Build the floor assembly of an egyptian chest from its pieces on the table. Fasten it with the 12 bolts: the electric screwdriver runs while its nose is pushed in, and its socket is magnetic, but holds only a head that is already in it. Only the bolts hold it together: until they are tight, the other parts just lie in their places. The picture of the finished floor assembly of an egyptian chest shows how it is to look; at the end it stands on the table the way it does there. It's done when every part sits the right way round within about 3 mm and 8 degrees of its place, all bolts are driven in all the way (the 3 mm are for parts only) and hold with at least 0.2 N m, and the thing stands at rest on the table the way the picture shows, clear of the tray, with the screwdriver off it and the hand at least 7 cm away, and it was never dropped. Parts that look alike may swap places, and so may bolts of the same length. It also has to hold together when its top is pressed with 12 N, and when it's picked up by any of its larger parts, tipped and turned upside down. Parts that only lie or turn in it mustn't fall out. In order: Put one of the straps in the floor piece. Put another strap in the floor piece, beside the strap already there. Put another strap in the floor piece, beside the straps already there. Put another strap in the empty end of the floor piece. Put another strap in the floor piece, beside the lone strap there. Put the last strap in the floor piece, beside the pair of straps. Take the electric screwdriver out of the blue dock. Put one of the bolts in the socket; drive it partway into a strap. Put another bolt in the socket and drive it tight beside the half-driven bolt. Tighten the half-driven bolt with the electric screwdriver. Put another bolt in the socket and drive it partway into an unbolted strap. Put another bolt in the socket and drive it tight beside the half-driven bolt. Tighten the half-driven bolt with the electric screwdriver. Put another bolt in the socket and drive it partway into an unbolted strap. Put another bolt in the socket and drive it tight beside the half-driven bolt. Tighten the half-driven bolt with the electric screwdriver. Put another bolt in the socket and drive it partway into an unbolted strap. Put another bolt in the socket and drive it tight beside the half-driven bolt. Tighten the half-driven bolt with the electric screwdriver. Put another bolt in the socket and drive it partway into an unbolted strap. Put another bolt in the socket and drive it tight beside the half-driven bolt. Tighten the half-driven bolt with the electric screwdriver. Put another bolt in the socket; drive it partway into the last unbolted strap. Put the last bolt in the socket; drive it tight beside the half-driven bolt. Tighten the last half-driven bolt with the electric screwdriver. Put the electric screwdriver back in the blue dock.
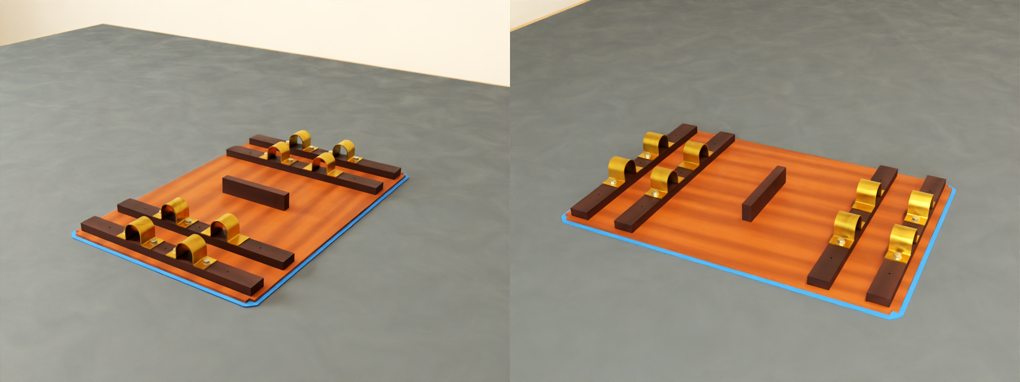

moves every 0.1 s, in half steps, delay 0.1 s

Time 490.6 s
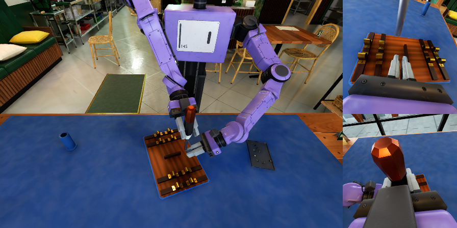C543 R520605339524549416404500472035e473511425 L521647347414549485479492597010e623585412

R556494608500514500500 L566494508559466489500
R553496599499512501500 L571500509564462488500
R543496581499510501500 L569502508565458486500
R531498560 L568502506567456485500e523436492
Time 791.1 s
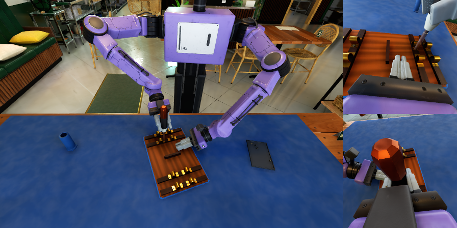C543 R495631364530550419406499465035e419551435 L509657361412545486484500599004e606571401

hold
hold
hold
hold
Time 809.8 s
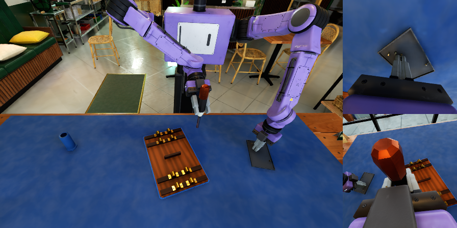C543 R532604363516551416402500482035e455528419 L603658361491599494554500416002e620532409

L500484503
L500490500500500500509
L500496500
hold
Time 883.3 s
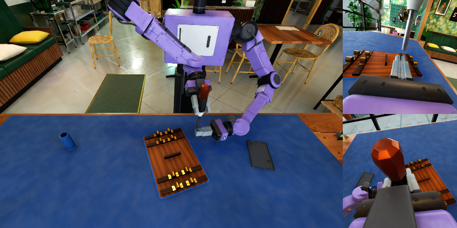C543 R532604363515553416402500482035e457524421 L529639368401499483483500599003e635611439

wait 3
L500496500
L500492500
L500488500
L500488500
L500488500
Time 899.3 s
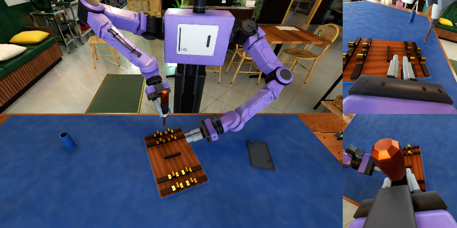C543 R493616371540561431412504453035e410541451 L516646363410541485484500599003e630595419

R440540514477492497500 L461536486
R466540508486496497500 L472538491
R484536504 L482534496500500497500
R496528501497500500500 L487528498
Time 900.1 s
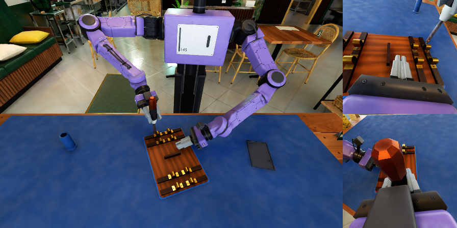C543 R485626373543552426414500449035e404554460 L509654360413546485483501599003e620597415

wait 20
R500502500
R497506500
R497508500
R497508500
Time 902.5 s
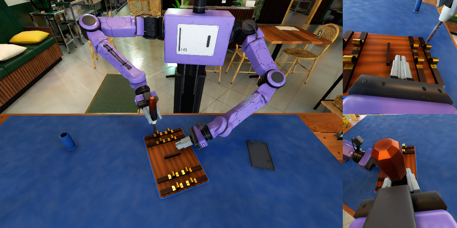C543 R484627373543552426414500449035e404555459 L509654360413546485483500599003e620597415

R499506501
R501504501
R501504501
R501504501
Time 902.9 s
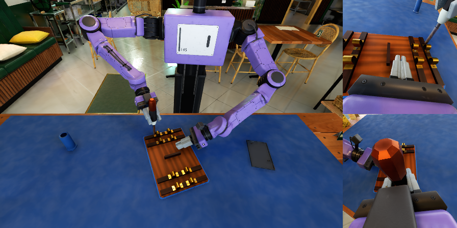C543 R484628373543552426414500449035e404556459 L509654360413546485483500599003e620597415

R501504501
R501504501
hold
R500506500
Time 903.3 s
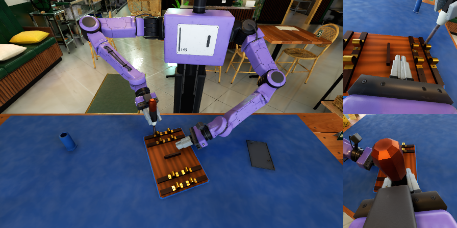C543 R485628373543552426414499449035e404556459 L509654360413546485483501599003e620597415

L500500500
R500504500
hold
hold
R500504500501500499500
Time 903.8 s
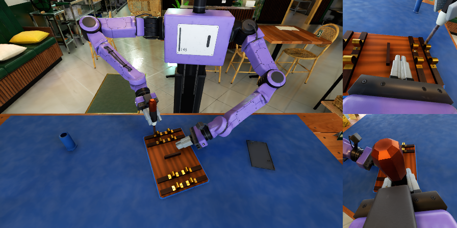C543 R485628373543552426414499449035e404556458 L509654360413546485483501599003e620597415

hold
hold
hold
hold
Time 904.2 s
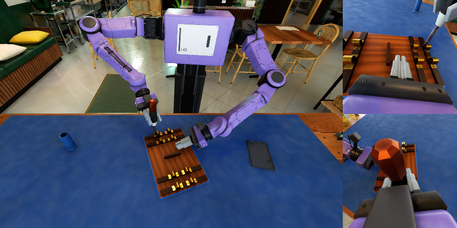C543 R485629373543553427414501449035e404556458 L509654360413546485483500599003e620597415

hold
R501500501
hold
R501500499
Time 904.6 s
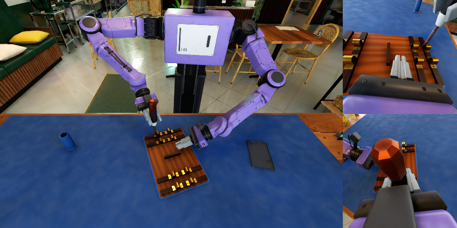C543 R485629373543553427414500449035e405556458 L509654360413546485483501599003e620597415

hold
R500500497
R501500496
hold
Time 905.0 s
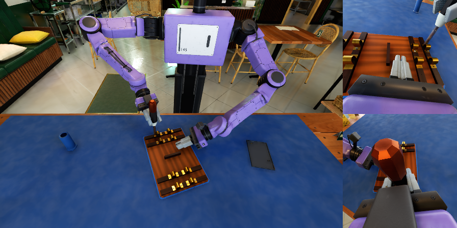C543 R485629373543553427414501449035e405556458 L509654360413546485483501599003e620597415

hold
hold
L500500500
hold
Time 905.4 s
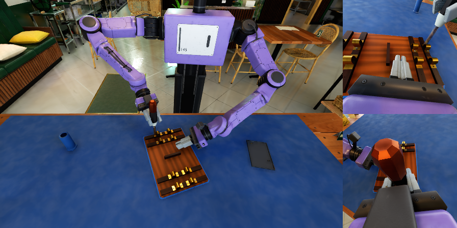C543 R485629373543553427414501449035e405556457 L509654360413546485483501599003e620597415

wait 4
R499500501
R497500506
hold
R497502506
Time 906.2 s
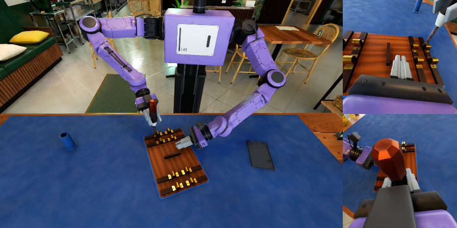C543 R485629373543552426414500449035e404557459 L509654360413546485483500599003e620597415

R497502506
hold
hold
hold
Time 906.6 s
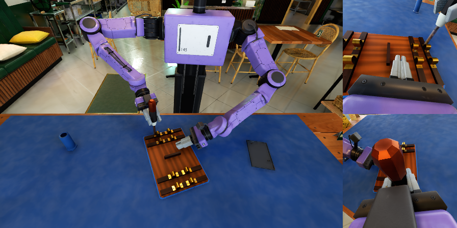C543 R484629373544551426414500449035e404557459 L509654360413546485483501599003e620597415

R497502503
hold
hold
hold
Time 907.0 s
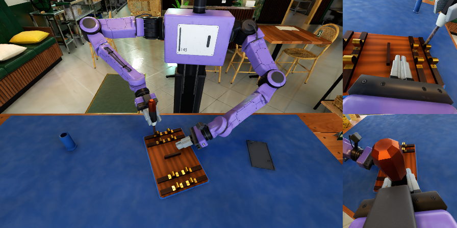C543 R484629373544551426414501449035e404557460 L509654360413546485483500599003e620597415

hold
R500502500
R501504499
R501506499 L500502500
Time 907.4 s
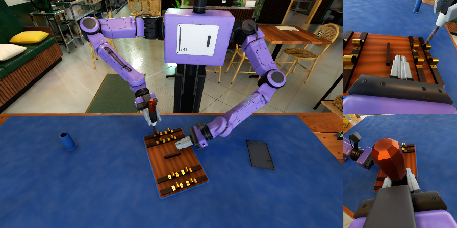C543 R484629373544551426414501449035e404557459 L509654360413546485483501599003e620597415

R501508499 L500506500
R500510500 L499510501
R500510500 L499512501
R499510501 L499512501
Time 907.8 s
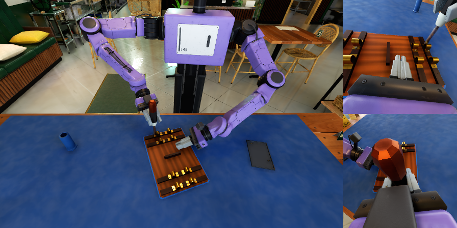C543 R485630373543552426414500449035e404557458 L509655361413546485483501599003e620598415

L500510500
R500508500 L499508499
L499506499
L499506499
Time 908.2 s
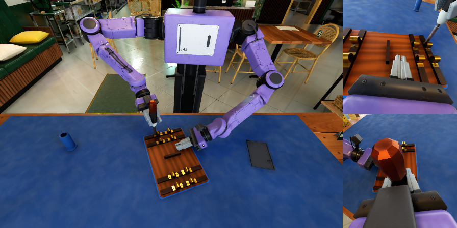C543 R485630373543552426414500449035e404557458 L509657360413546485483501599003e619599416

L500506500
hold
hold
L500508500
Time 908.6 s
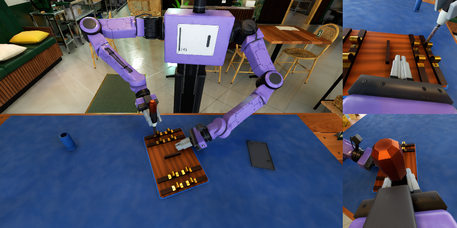C543 R485630373543552426414500449035e404557458 L509657360412546485483501599003e619599416

hold
hold
hold
hold
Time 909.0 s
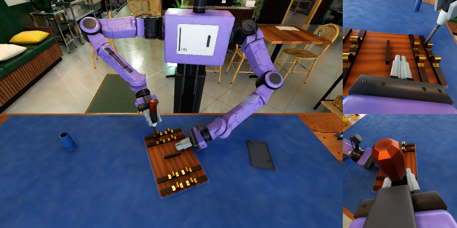C543 R485630373543552426414500449035e404557458 L509657360412546485483501599003e619599416

hold
hold
hold
R497508500
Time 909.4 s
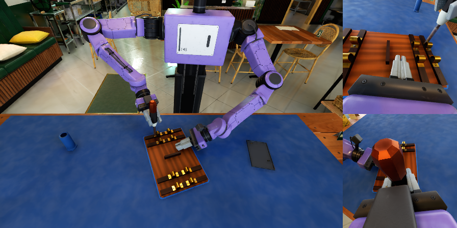C543 R485630373543552426414500449035e404557458 L509657360412546485483501599003e619599416

hold
hold
hold
hold
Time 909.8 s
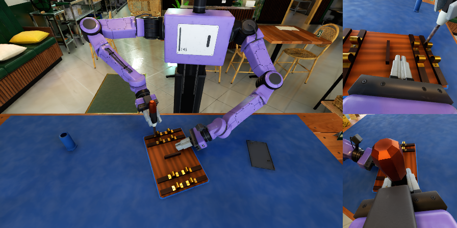C543 R485631373544551426414500449035e404558458 L509657360412546485483501599003e619599416

R497508500
hold
hold
hold
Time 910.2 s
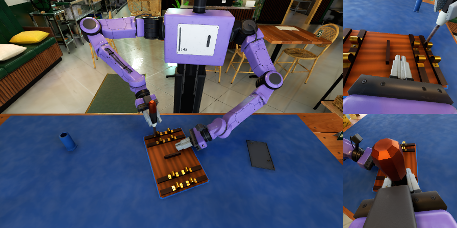C543 R484631373544551426414500449035e404558458 L509657360412546485483501599003e619599416

hold
R499508499
hold
hold
hold
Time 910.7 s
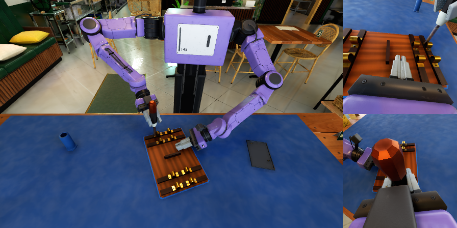C543 R485631373544552426414500449035e404558458 L509657360412546485483501599003e619599416

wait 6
R497506500
R497500500
R497492500
R499486499e499494507
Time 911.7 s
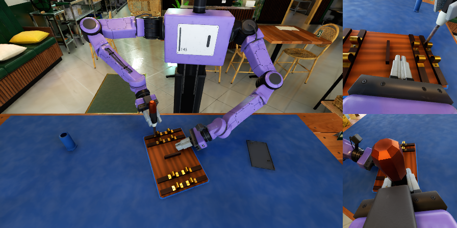C543 R484630373544552426414500449035e404557458 L509657360412546485483501599003e619599416

R499480499 Le500496497
R500470500
R504464501
R511470503
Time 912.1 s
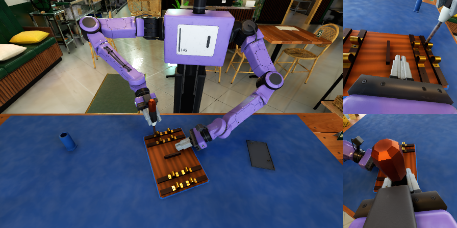C543 R484627373543552427414500449035e404555460 L508657360412546485483501599003e619599416

R521478504
R532488507
R538498510499500501500
R535504510
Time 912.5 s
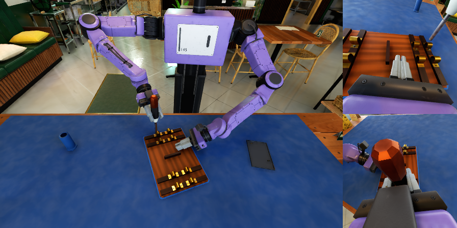C543 R488624374543552427414500449035e405553457 L508657360412546485483501599003e619599416

R527504510
hold
hold
hold
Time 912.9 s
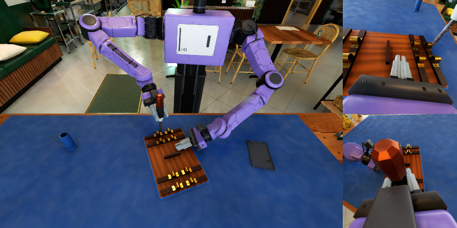C543 R492624376543552426414499449035e406554454 L508657360412546485483501599003e619599416

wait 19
R501500499
R500506497501500499500e500508500
R500510497
R499514499503500500500
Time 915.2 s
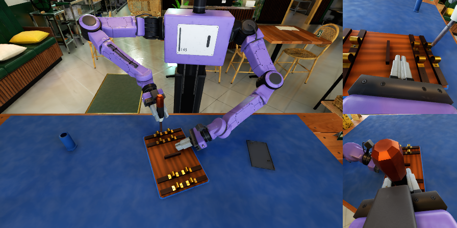C543 R492625376543552427414500450035e406554454 L508657360412545485483501599003e619599416

R500512500
R500512500
R500510500
R500508500
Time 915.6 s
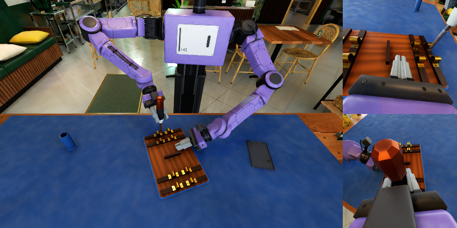C543 R492627376543553427414500449035e406555453 L508657360412546485483501599003e619599416

R500506500
R500506500
R499506501
R500506500
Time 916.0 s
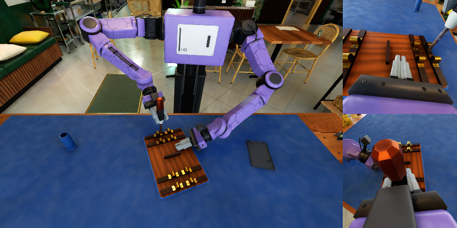C543 R492629376543553427414500449035e407556453 L508657360412546485483501599003e619599416

R500504500
hold
R499502499
hold
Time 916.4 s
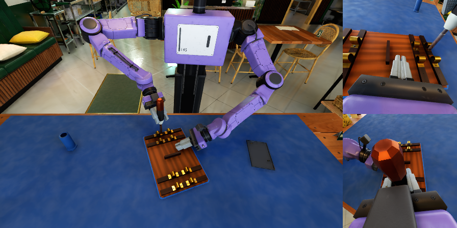C543 R492629376543553427414500449035e407556453 L508657360412546485483501599003e619599416

hold
hold
hold
hold
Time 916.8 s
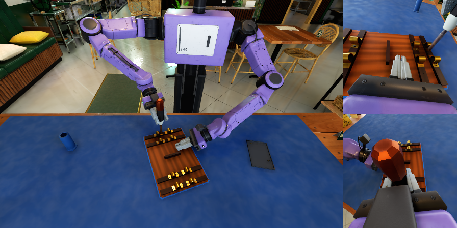C543 R492630376543553427414501449035e407556453 L508657360412545485483501599003e619599416

R500500500
hold
R501502501
R500506500
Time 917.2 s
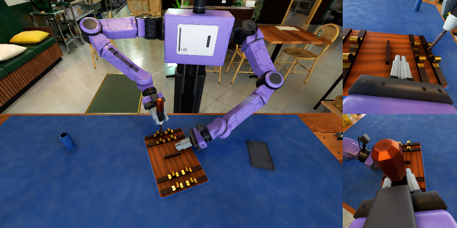C543 R492630376543553427414500449035e407556453 L508657360412546485483501599003e619599416

R500508500
R500510500
R500510500
R499510499
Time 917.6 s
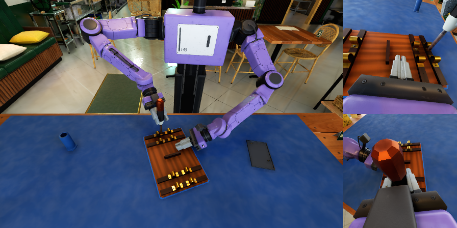C543 R492630376543553427414500449035e407557452 L508657361412546485483501599003e619599416

hold
R499508499
R499508499
hold
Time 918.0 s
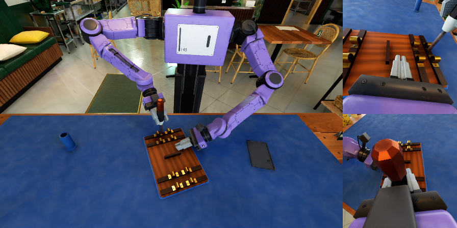C543 R492631376543553427414500449035e407557452 L509657361412546485483501599003e619599416

R499508499
hold
R497508500
hold
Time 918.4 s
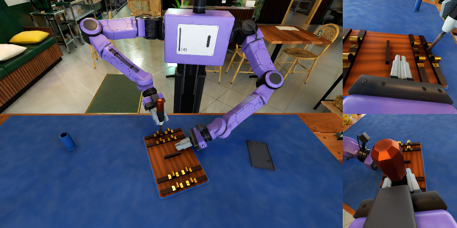C543 R492631376543553427414500449035e407557452 L509657361412546485483501599003e619599416

hold
R500508500
hold
R499508499
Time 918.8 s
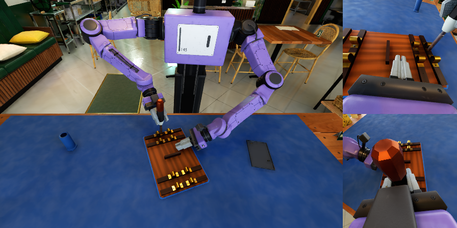C543 R492631376543552427414500449035e407557452 L509657361412546485483501599003e619599416

hold
hold
R497508500
hold
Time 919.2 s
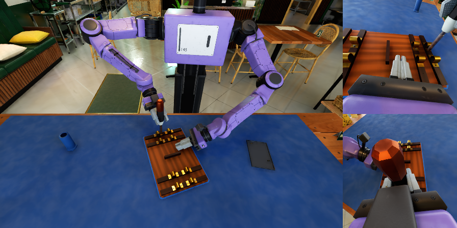C543 R492631376543552427414500449035e407557452 L509657361412546485483501599003e619599416

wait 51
R499504499
R499498499
R499490499
R499482499
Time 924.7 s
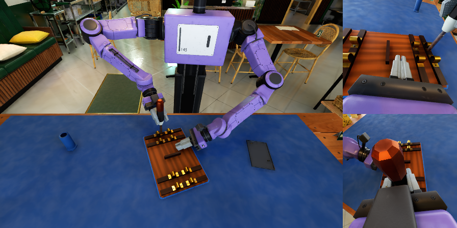C543 R492630376543553427414500449035e407557452 L509657360412546485483501599003e619599416

R499470499
R500456497
R501444499
R504436499e494470520 L503506503
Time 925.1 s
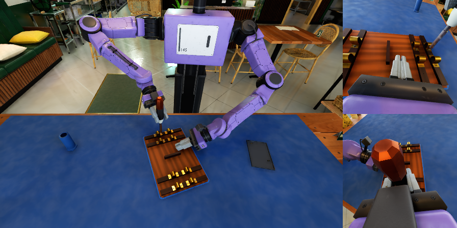C543 R492625376543553427414500449035e406553454 L508657360412546485483501599003e619599416

R509426497500502500500 L508494503
R517426494500504500500 L514480503
R535434488500510500500 L525460503
R557444481501514501500 L538448502500500497507
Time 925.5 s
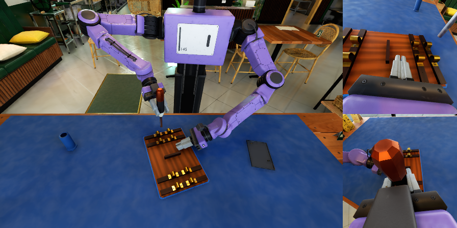C543 R494613375542553426413501451035e407546455 L510655361413546485483501599003e622596416

R581460474501520501500 L557450500500502489500
R598472468501524501500 L574458495500502480500
R609482466500528500500 L596476490500502466500
R613484464499530501500e637470380 L616492484500504455500
